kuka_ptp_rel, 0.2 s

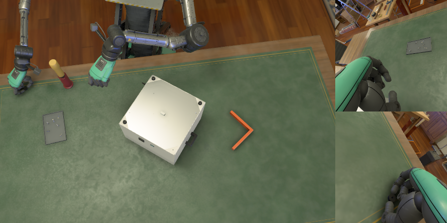R joints 29 58 -35 90 28 -59 59, 546 -425 -4, 1 -1 -100, 86 -50 1, 8, tips 18 30 106, 18 63 108, 7 43 74, -10 41 66, -21 39 60. L joints 73 27 -52 102 53 -88 29, 537 18 264, -1 0 -100, -86 50 0, 10, tips 17 -29 106, 18 -65 108, 7 -43 74, -10 -40 66, -21 -39 59. Torso joints 242. Base. Camera 1001 383 1296, -35 -8 -93, -22 98 0

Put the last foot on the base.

R: PTP_REL {A1 -0.10, A2 -0.01, A3 -0.01, A4 0.19, A5 -0.14, A6 -0.09, A7 0.19}
R: GRIP(6.1)
R: SET_thumb({thumb_x 0.0, thumb_y 2.2, thumb_z -0.1})
R: SET_middle({middle_x 0.0, middle_y -0.1, middle_z -2.6})
R: SET_ring({ring_x 0.0, ring_y 0.0, ring_z -2.7})
R: SET_little({little_x 1.0, little_y 0.0, little_z -2.1})
